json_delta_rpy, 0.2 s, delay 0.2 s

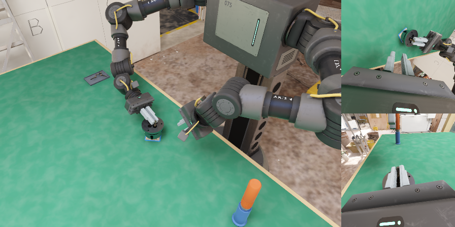R 507 -38 97, -2 97 -26, 98 7 19, 10. L 487 115 178, 0 -57 -82, 0 -82 57, 18. Base. Camera 885 548 827, -44 -56 -71, -78 62 0

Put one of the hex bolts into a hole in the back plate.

{"right": {"position": {"x": 0.4, "y": -0.1, "z": -3.0}, "rotation": {"roll": 0.4, "pitch": 0.0, "yaw": 0.0}, "grip": 0.00}}
